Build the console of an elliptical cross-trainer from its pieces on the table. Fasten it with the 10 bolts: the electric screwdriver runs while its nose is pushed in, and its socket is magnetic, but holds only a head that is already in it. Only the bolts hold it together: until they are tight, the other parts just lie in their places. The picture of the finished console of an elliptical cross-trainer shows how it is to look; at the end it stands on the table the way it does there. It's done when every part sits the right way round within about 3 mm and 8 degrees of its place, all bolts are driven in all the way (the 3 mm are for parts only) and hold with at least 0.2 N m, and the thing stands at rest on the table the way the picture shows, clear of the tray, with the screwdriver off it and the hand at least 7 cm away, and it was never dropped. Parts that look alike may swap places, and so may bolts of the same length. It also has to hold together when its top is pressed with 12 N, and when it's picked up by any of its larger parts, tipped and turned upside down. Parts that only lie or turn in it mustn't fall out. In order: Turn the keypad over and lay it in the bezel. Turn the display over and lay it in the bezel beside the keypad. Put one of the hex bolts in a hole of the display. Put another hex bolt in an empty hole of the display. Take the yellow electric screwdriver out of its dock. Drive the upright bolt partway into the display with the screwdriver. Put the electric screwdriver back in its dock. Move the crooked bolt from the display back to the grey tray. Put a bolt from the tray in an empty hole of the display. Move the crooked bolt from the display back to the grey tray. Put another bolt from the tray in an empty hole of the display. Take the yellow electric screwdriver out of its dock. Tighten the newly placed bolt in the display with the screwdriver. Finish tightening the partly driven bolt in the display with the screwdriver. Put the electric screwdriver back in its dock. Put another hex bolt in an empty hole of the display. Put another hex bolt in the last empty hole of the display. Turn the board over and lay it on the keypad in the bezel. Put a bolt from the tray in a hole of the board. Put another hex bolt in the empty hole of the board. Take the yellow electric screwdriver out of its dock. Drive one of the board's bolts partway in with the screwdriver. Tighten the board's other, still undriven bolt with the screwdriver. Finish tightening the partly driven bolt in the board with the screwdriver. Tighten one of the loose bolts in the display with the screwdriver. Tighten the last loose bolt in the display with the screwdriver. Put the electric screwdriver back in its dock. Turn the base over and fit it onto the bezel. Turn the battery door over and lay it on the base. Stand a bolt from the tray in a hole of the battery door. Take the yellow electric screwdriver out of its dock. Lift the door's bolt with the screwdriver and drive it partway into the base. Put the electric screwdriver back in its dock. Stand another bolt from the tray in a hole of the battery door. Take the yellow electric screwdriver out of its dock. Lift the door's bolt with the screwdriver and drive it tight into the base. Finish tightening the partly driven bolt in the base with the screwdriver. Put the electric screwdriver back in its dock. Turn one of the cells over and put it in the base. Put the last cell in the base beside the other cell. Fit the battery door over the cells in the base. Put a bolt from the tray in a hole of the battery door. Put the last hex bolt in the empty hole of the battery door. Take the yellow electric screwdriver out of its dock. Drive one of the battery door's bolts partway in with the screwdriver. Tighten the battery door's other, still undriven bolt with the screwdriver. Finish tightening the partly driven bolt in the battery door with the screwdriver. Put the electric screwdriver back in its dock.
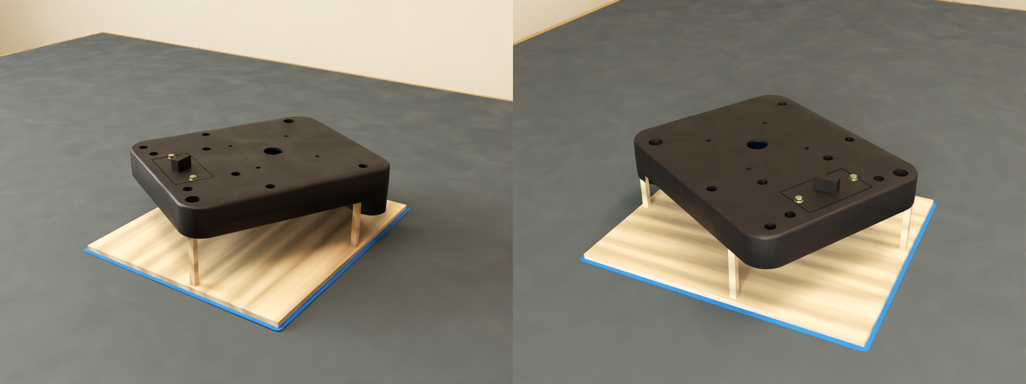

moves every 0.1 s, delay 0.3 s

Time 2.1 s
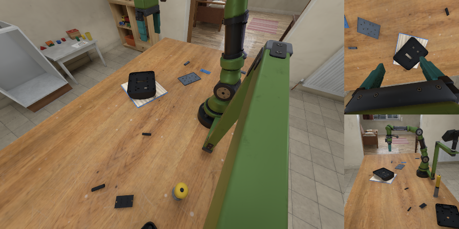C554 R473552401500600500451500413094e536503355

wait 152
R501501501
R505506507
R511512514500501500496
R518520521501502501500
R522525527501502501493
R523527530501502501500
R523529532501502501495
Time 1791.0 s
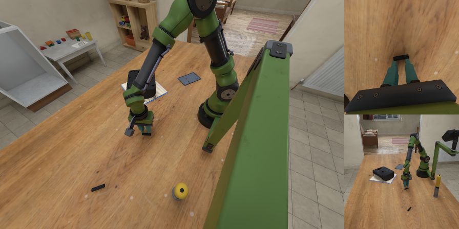C554 R466625316500600500400500508022e512512346

R500503500
R500502500
R500502500
hold
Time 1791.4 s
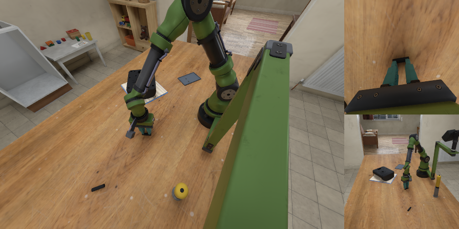C554 R466628316500600500400500508022e510514345

hold
R501502499
R500502498
R500502497
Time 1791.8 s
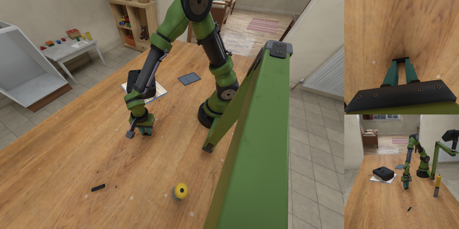C554 R465628316500600500400500508022e510514345

R501502496
R501502493
R500502491
R500502491
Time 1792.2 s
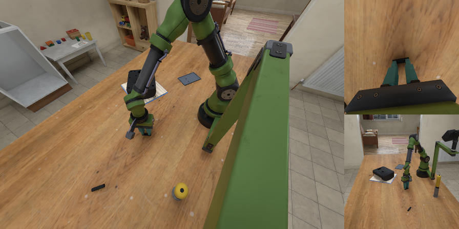C554 R465628315500600500400500508022e510514345

R500502491
R500503491
R500502491
R500502492
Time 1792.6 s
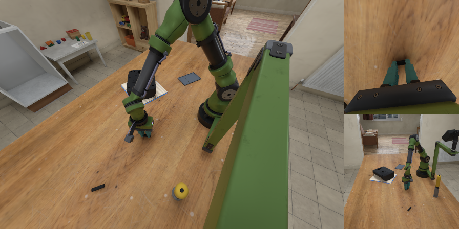C554 R465628312500600500400500508022e509515343

R500502494
R500502496
hold
R500501499
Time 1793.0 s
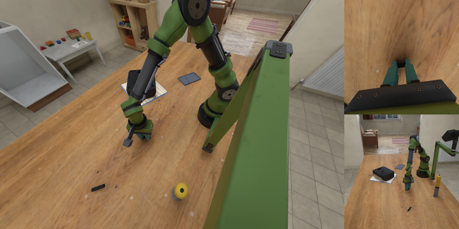C554 R465628308500600500400500508022e508516341

R500501499
R500502498
hold
hold
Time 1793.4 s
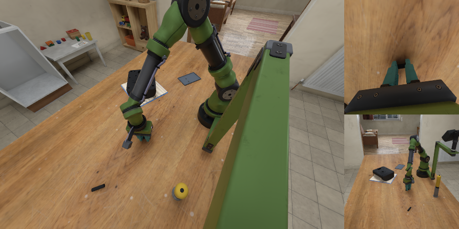C554 R465628307500600500400500508022e508516340

hold
R500501501
R500500501
R500499501500500500515
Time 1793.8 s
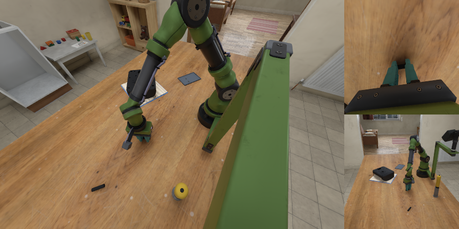C554 R465628306500600500400500508022e508516340

R500497501
R500495503500501500529
R500494504
R500494505500500500534
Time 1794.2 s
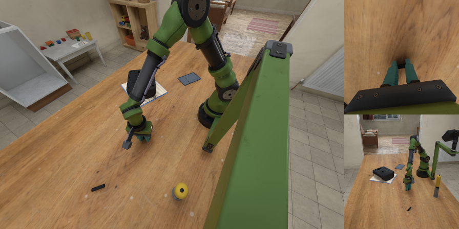C554 R465628307500600500400500508022e508516340

R501496504
R501497503
hold
hold
